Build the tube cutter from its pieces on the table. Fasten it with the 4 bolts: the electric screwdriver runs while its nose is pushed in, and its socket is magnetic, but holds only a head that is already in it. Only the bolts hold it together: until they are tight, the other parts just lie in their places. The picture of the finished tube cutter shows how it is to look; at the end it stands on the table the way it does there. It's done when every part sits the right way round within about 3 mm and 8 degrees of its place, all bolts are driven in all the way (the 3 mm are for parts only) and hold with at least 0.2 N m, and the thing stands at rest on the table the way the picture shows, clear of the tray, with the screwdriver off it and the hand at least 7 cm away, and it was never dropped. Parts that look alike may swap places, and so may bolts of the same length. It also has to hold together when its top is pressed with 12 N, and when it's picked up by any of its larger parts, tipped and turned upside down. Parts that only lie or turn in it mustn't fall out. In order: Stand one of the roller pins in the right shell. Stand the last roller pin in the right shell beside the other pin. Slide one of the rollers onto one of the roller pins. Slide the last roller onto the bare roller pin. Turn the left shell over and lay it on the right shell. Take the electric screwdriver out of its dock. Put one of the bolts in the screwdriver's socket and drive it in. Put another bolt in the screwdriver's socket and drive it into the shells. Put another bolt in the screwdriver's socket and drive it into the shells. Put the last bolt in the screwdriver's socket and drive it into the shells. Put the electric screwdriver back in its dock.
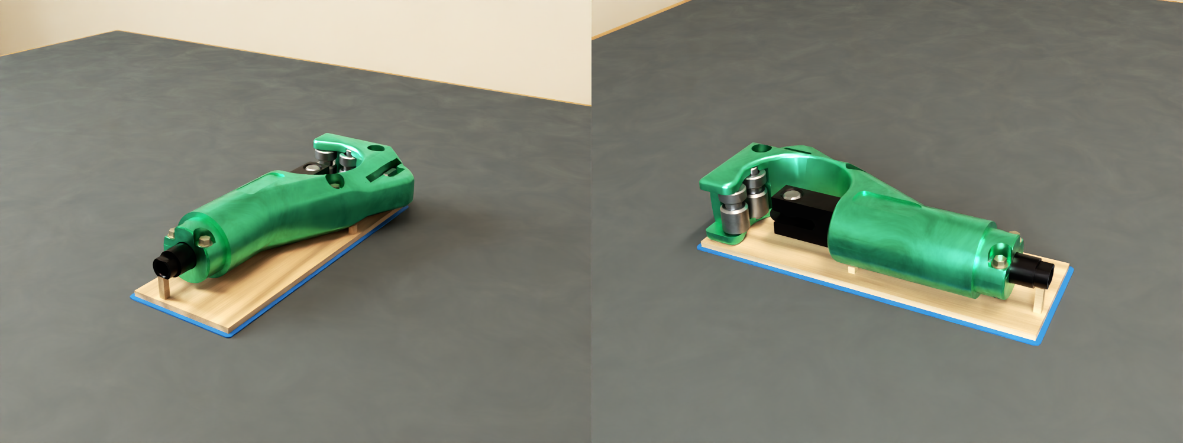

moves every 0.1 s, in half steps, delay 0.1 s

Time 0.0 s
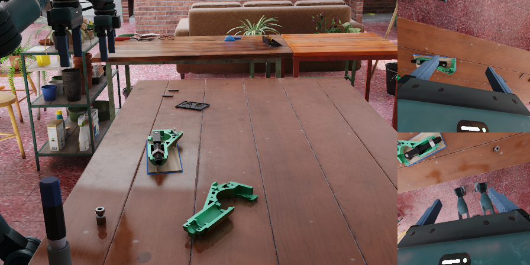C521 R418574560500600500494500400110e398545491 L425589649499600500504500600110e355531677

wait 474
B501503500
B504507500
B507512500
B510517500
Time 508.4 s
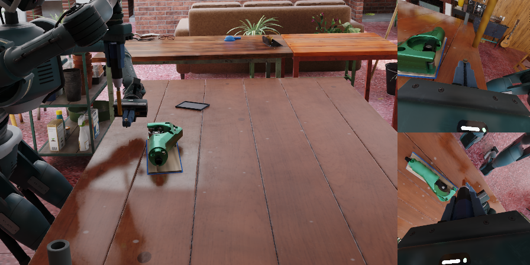C521 R433595633500600500414500551031e427552560 L435644639493519402400497507004e412597755

L480500474490520497500
L487498482494514499500e522504480
L492500489496510500500
hold
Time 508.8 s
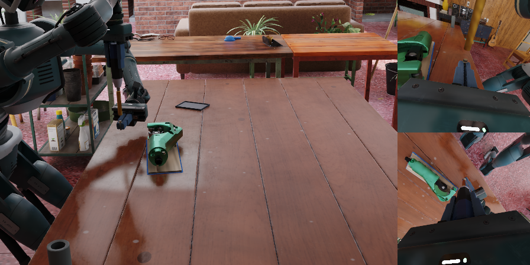C521 R433595633500600500414500551031e427552560 L432644634480513403402499520004e417600749

hold
L500500500
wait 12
L503492499
L504480497
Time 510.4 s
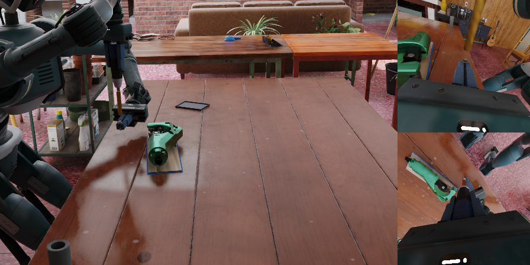C521 R433595633500600500414500551031e427553560 L432644634479513403402499522004e418600748

L504476497
L503482499
L503486499
L500490500
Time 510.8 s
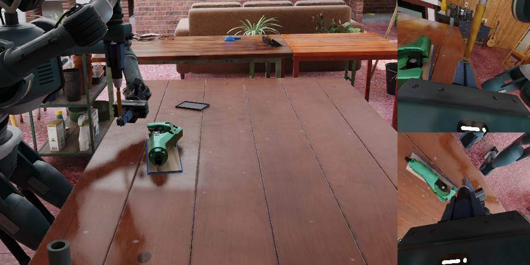C521 R433595633500600500414500551031e427553560 L432640633479513403402499522004e418598748

R500498500500486500500 L501492498
R500498500500470500500 L504496500
R500498500500454500500 L504496502
R500498500500442500500 L497498505
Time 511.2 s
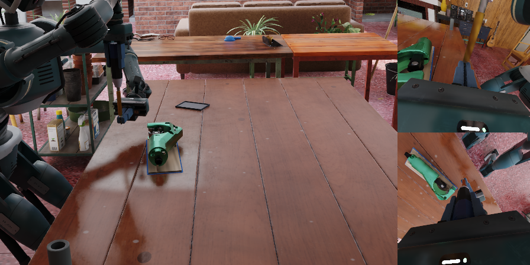C521 R434595633500600500409500542031e428553560 L433638633479513403402499522004e419597748

R499500502500434500500 L494498504
R502500501499432502500e499498502 L492498498
R502500501500434500500e496488500 L495496493
R502498501500434500500 L500498491
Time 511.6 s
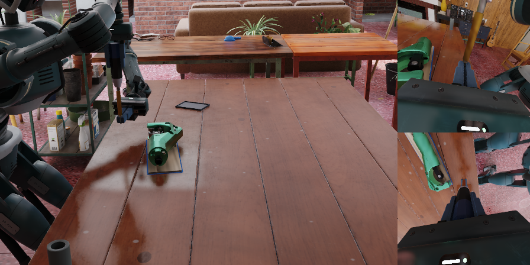C521 R434595634499600499400499498031e429556561 L432638634479513403402499522004e418597749

R503498504503434499500e502506501 L504498496
R503498504504432500500e497496496 L506500501
R500496504504432500500 L504500504
R498496504504432502500e503506499 L500500504
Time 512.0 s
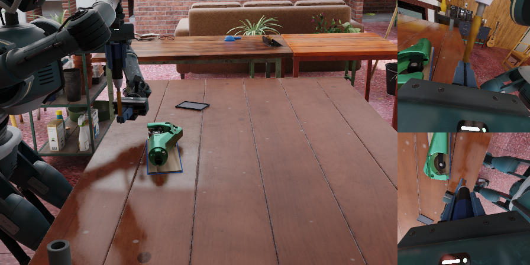C521 R435595635500600498412499452031e429555562 L433638633478512403402499522004e418597749

R499498502502434501500e496498498 L497502501
R499496502502434501500e495492497
R499494502502434501500 L499498497
R501496503502432501500e504506502 L501498498
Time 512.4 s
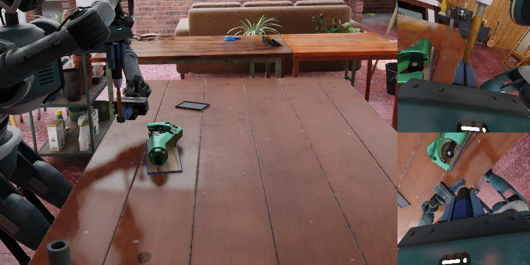C521 R434595635501600499445499417031e429555561 L432637634479512403402500522004e418597749

R501498503502432501500e498494499
R499498502502434501500
R497498501502454501500
R497500501502478501500
